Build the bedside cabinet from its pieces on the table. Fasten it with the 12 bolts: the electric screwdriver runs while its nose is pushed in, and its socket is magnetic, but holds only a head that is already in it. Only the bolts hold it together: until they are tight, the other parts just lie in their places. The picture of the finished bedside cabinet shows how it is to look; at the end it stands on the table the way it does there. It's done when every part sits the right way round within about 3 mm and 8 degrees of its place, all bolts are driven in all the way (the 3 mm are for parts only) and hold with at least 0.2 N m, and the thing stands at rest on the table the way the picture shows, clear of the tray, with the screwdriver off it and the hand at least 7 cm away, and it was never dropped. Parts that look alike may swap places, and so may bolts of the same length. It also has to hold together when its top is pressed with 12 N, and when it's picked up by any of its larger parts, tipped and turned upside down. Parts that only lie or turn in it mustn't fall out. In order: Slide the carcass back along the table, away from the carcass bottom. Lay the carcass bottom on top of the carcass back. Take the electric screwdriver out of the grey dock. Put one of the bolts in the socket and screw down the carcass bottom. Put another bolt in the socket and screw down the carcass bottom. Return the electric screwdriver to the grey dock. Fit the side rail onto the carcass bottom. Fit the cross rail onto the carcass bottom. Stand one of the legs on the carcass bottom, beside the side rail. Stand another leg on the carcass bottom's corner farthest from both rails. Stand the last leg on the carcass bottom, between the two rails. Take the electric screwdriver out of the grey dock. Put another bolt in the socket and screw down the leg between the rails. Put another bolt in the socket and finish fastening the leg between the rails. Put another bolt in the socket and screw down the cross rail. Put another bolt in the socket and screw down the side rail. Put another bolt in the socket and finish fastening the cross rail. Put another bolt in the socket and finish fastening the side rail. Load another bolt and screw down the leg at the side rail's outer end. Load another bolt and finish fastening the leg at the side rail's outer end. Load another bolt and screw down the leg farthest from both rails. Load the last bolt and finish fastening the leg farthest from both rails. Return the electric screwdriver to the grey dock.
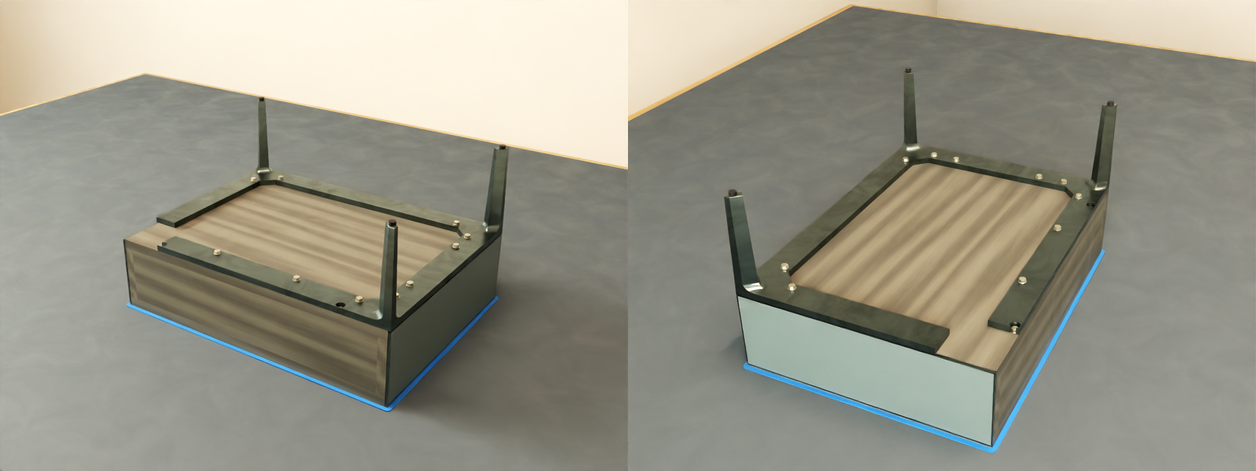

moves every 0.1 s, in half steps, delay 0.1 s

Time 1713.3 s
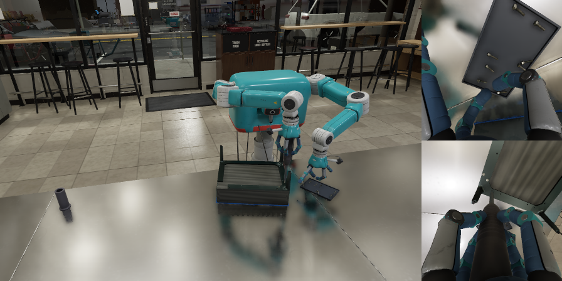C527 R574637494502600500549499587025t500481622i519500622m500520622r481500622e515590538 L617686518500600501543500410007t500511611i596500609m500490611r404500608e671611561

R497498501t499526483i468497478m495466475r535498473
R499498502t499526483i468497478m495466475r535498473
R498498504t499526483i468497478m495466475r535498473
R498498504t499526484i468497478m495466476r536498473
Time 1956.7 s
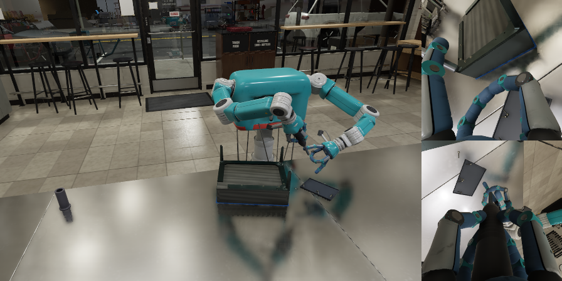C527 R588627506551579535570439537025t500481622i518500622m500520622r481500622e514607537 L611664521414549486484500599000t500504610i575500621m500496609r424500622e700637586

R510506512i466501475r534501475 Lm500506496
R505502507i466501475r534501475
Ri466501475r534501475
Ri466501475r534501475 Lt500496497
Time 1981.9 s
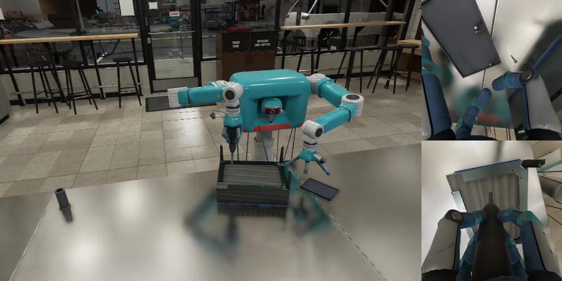C527 R519635520500600500587500549025t500481622i518500622m500520622r481500622e459596557 L605677518500600501466501406007t500510611i596500609m500490611r403500608e663613559

Ri466503475r534503476 L499508502498434499500
Ri466503475r534503476 L499506502498434499500
Ri466503475r534503476 L499506502500434500500r499500499
Ri466503475r534503476 L502508501500434500500
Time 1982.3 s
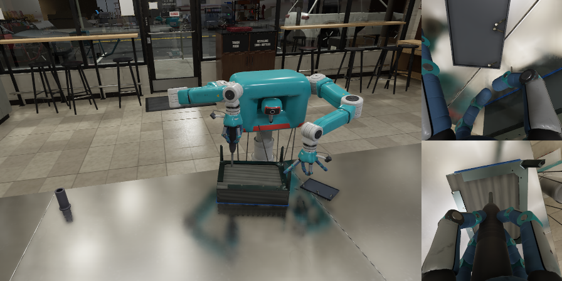C527 R519634520500600500587500549025t500481622i518500622m500520622r481500622e459596557 L604679518500600500522500402007t500510611i596500609m500490611r401500606e663614559

Ri466503475r534503476 L503512499501434498500
Ri466503475r534503476 L500510500501434498500
Ri466503475r534503476 L499506502500434500500r501500501
Ri466503475r534503476 L499506502498434499500r501500501
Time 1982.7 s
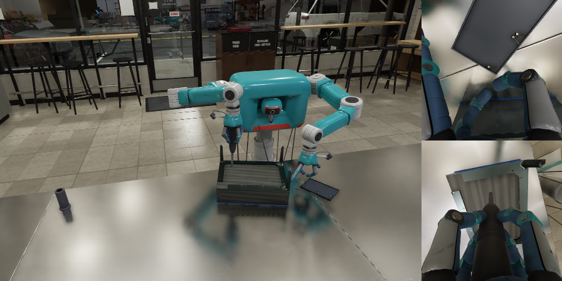C527 R519635520500600500587500549025t500481622i518500622m500520622r481500622e459596557 L604682517500600501561501421007t500510611i596500609m500490611r403500607e663616559

Ri466503475r534503476 L499506502498436499500
Ri466503475r534503476 L498506504500442500500
Ri466503475r534503476 L498502504500454500500
Ri466503475r534503476 L501500503500470500500
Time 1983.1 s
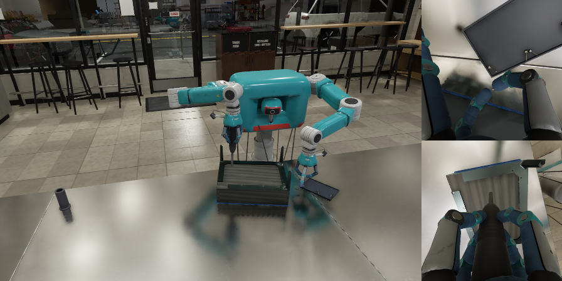C527 R519635520500600500587500549025t500481622i518500622m500520622r481500622e459596557 L604684517500600500592500462007t500510611i596500609m500490611r403500608e662617559

Ri466503475r534503476 L502500501500484500500
Ri466503475m499463471r534503476 L502498501500494500500
Ri466503475m499463471r534503476
Ri466503475m499463471r534503476
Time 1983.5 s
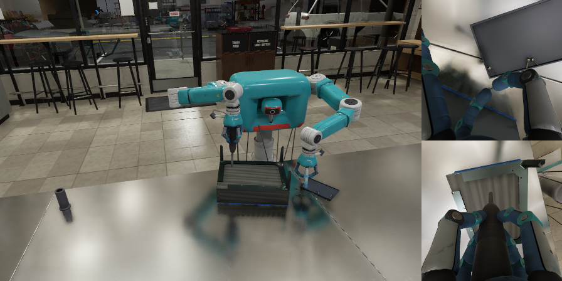C527 R519635520500600500587500549025t500481622i518500622m500520622r481500622e459596557 L604684517500600500596500472007t500510611i596500609m500490611r403500608e662618560

Ri466503475m499463471r534503476
Ri466503475m499463471r534503476
Ri466503475m499463471r534503476
Ri466503475m499463471r534503476
Ri466503475m499463471r534503476
Ri466503475m499463471r534503476
Ri466503475m499463471r534503476
Ri466503475m499463471r534503476
Ri466503475m499463471r534503476
Ri466503475m499463471r534503476
Ri466503475m499463471r534503476
Ri466503475m499463471r534503476
Ri466503475m499463471r534503476
Ri466503475m499463471r534503476
Ri466503475m499463471r534503476
Ri466503475m499463471r534503476
Ri466503475m499463471r534503476
Ri466503475m499463471r534503476 L499500502
Ri466503475m499463471r534503476 L501504503
Ri466503475m499463471r534503476 L501514503
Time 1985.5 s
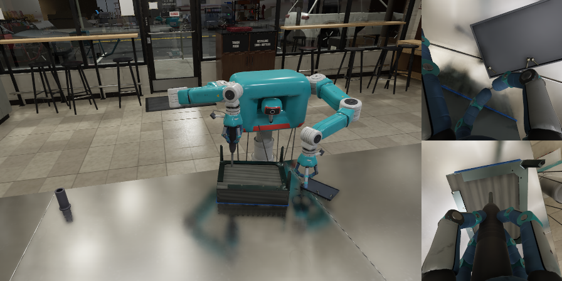C527 R519635520500600500587500549025t500481622i518500622m500520622r481500622e459596557 L604685517500600500596500472007t500510611i596500609m500490611r403500608e662618560

Ri466503475m499463471r534503476 L501524503500498500500
Ri466503475m499463471r534503476 L500530504
Ri466503475m499463471r534503476 L501532503
Ri466503475m499463471r534503476 L499530502
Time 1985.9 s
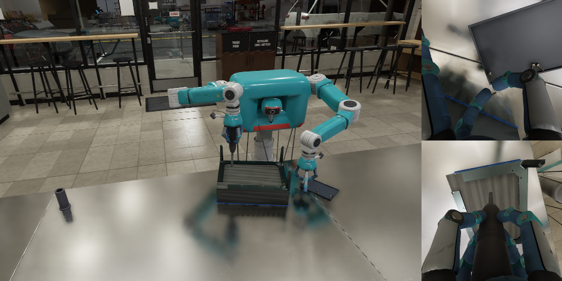C527 R519635520500600500587500549025t500481622i518500622m500520622r481500622e459596557 L604691518500600500596500473007t500510611i596500609m500490611r403500608e661622560

Ri466503475m499463471r534503476 L497522501
Ri466503475m499463471r534503476 L497514501
Ri466503475m499463471r534503476 L499512502
Ri466503475m499463471r534503476 L499508502
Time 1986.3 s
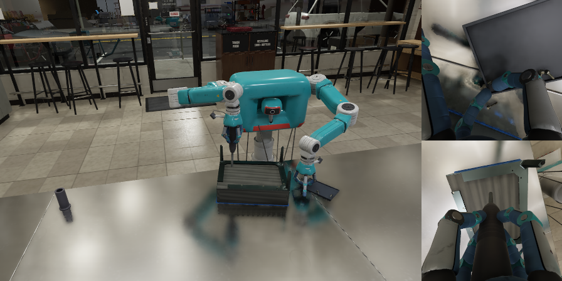C527 R519635520500600500587500549025t500481622i518500622m500520622r481500622e459596557 L604696517500600500596500473007t500510611i596500609m500490611r403500608e660624560

Ri466503475m499463471r534503476 L502502501
Ri466503475m499463471r534503476 L507500499
Ri466503475m499463471r534503476 L512500499
Ri466503475m499463471r534503476 L512502499
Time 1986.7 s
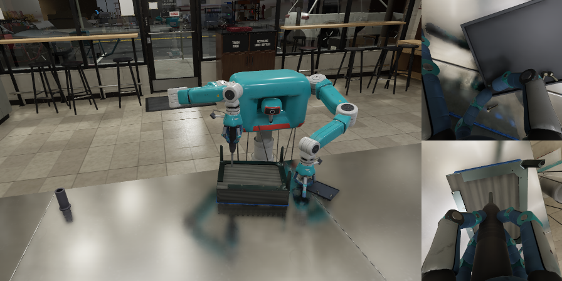C527 R519635520500600500587500549025t500481622i518500622m500520622r481500622e459596557 L605697517500600500596500473006t500510611i596500609m500491610r403500608e661625561

Ri466503475m499463471r534503476 L510502498m500498502
Ri466503475m499463471r534503476 L509502500m500498503
Ri466503475m499463471r534503476 L512502499
Ri466503475m499463471r534503476 L512504499m500498503
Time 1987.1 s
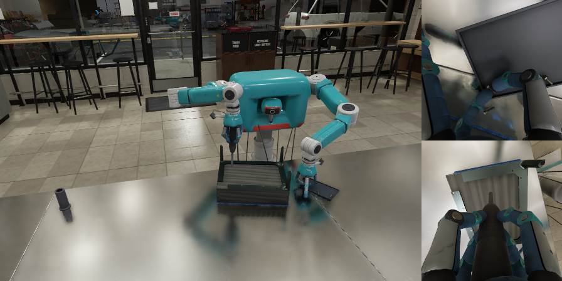C527 R519635520500600500587500549025t500481622i518500622m500520622r481500622e459596557 L606697517500600500596500473006t500510611i596500609m500491610r403500608e662625561

Ri466503475m499463471r534503476 L509502500m500497503
Ri466503475m499463471r534503476 L506500501
Ri466503475m499463471r534503476 L504496502m500497503
Ri466503475m499463471r534503476 L503490504m500497503
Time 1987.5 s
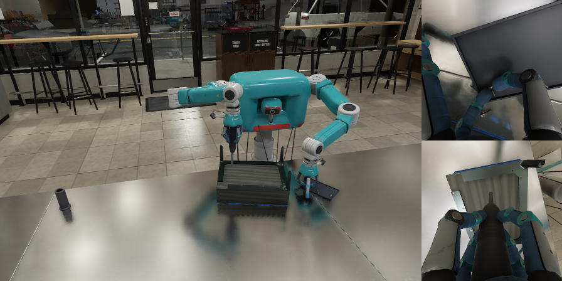C527 R519635520500600500587500549025t500481622i518500622m500520622r481500622e459596557 L607697516499600500596501473007t500510611i596500609m500490611r403500608e662625561

Ri466503475m499463471r534503476 L502486505m500497503
Ri466503475m499463471r534503476 L501480503500508500500m500498501
Ri466503475m499463471r534503476 L500480500500522500500m500501499
Ri466503475m499463471r534503476 L496482500500534500500m500502498
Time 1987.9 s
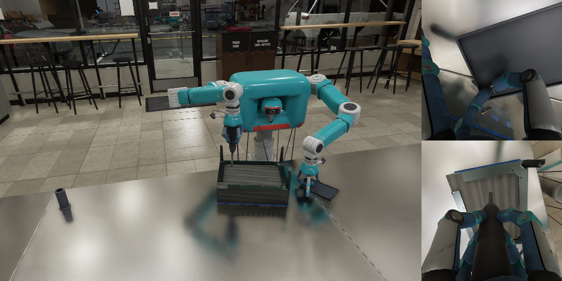C527 R519634520500600500587500549025t500481622i518500622m500520622r481500622e459596557 L608694517500600500595500468009t500510611i596500609m500488613r403500608e663623561

Ri466503475m499463471r534503476 L496484500500542500500
Ri466503475m499463471r534503476 L496484500500546500500
Ri466503475m499463471r534503476 L497484496500548500500
Ri466503475m499463471r534503476 L497484496499548502500
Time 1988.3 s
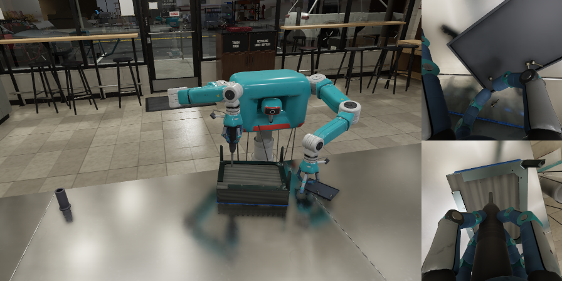C527 R519634520500600500587500549025t500481622i518500622m500520622r481500622e459596557 L607691516500600501580500440008t500510611i596500609m500489612r403500608e662621560

Ri466503475m499463471r534503476 L497486496499548502500
Ri466503475m499463471r534503476 L496486498498546499500
Ri466503475m499463471r534503476 L496486500498542499500
Ri466503475m499463471r534503476 L495488502500534500500
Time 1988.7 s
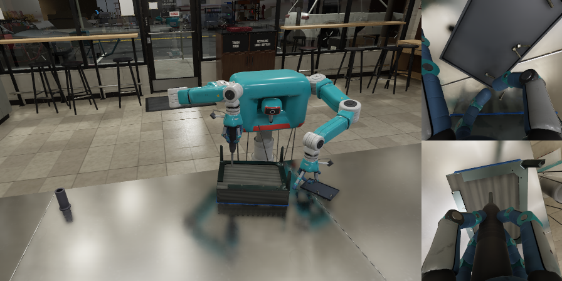C527 R519635520500600500587500549025t500481622i518500622m500520622r481500622e459596557 L606689515500600500554500416007t500510611i596500609m500490612r403500608e662619560

Ri466503475m499463471r534503476 L497492501500522500500
Ri466503475m499463471r534503476 L500494500500512500500
Ri466503475m499463471r534503476
Ri466503475m499463471r534503476
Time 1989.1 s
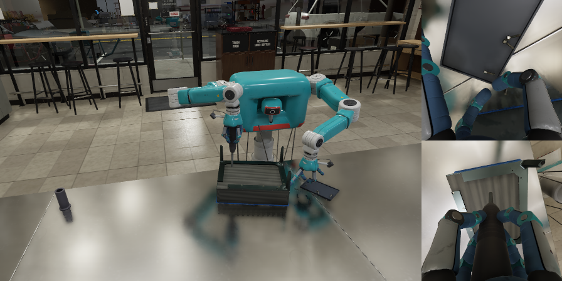C527 R519635520500600500587500549025t500481622i518500622m500520622r481500622e459596557 L606688515500600500541500409007t500510611i596500609m500490612r403500608e661619560

Ri466503475m499463471r534503476
Ri466503475m499463471r534503476
Ri466503475m499463471r534503476
Ri466503475m499463471r534503476
Ri466503475m499463471r534503476
Ri466503475m499463471r534503476
Ri466503475m499463471r534503476
Ri466503475m499463471r534503476
Ri466503475m499463471r534503476
Ri466503475m499463471r534503476
Ri466503475m499463471r534503476
Ri466503475m499463471r534503476
Ri466503475m499463471r534503476
Ri466503475m499463471r534503476
Ri466503475r534503476
Ri466503475r534503476
Ri466503475r534503476
Ri466503475r534503476
Ri466503475r534503476
Ri466503475r534503476
Ri466503475r534503476
Ri466503475r534503476
Ri466503475m499463470r534503476
Ri466503475m499463470r534503476
Ri466503475m499463470r534503476
Ri466503475r534503476
Ri466503475r534503476
Ri466503475r534503476
Ri466503475r534503476
Ri466503475r534503476
Ri466503475r534503476
Ri466503475r534503476
Ri466503475r534503476
Ri466503475r534503476
Rt500524485i466503475r534503476
Ri466503475r534503476
Ri466503475r534503476 L499486502
Ri466503475r534503476 L499472502
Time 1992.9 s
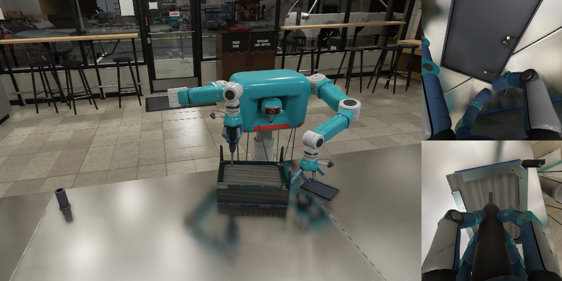C527 R519635520500600500587500549025t500481622i518500622m500519622r481500622e459596557 L606688515500600500540500409007t500510611i596500609m500490612r403500608e662619560

Ri466503475r534503476 L500448500
Ri466503475r534503476 L502426501
Ri466503475r534503476 L502432505500488500500
Ri466503475r534503476 L502458510500472500500
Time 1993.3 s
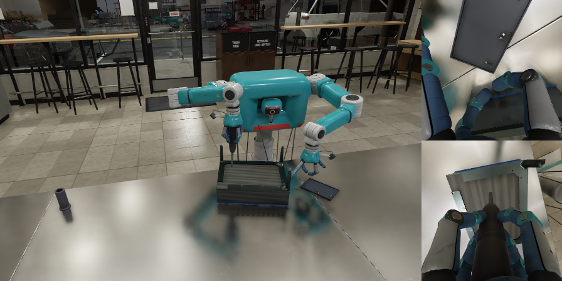C527 R519634520500600500587500549025t500481622i518500622m500519622r481500622e459596557 L606674515500600500544500410007t500510611i596500609m500490612r403500608e664611559

Ri466503475r534503476 L503510506500458500500
Ri466503475r534503476 L504556502500450500500
Ri466503475r534503476 L501564503500458500500
Ri466503475r534503476 L501542503500472500500
